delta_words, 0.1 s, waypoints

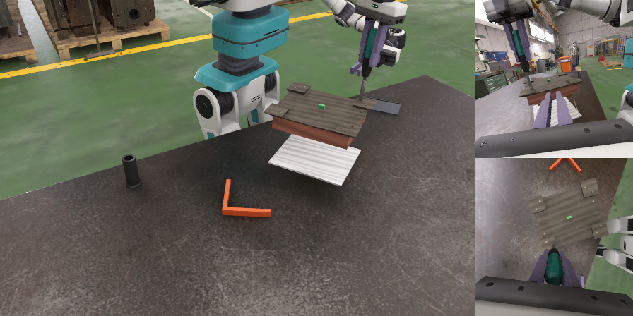R 370 478 1120, -5 100 -3, -58 0 81, 27. L 392 582 1276, -69 14 -71, -72 0 69, 13. Base. Camera 802, 0 59 81, 100 0 0

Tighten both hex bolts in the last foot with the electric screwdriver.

R up 1 ccw 1 tipleft 1 close 27 L right 0 tipaway 0 B500500500
